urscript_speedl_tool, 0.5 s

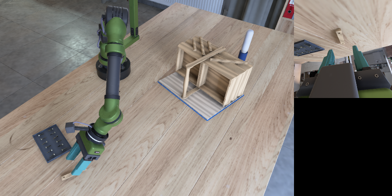R -232 715 436, -59 75 -31, 47 0 -88, 52. Camera 1533, 0 69 72, 100 -1 0

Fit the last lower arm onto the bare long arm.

speedl(in_tool([0.046, 0.000, 0.053, 0.01, 0.00, 0.00]), a=5)
rq_move(134)
